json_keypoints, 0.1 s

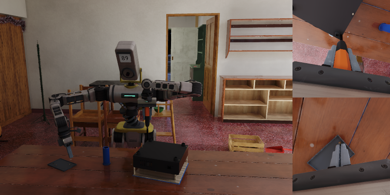R 433 -307 67, 3 22 -97, 81 56 16, 2. L 302 136 269, 0 1 -100, 2 -100 -1, 27. Base. Camera 1741 262 702, -97 -9 -21, -9 100 -1
{"right": {"points": [428.7, -333.4, 184.1, 423.9, -313.1, 65.4, 441.7, -300.9, 68.8]}, "left": {"points": [302.1, 134.6, 388.8, 302.8, 112.2, 268.6, 301.9, 159.2, 269.0]}, "base": [0.0, 0.0, 0.000]}

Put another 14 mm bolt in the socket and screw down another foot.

{"right": {"points": [401.1, -313.4, 194.6, 400.0, -266.3, 83.8, 417.8, -257.9, 89.0]}, "left": {"points": [304.0, 134.3, 388.3, 304.1, 121.5, 268.2, 303.6, 149.0, 268.4]}, "base": [-0.2, 0.0, 0.000]}
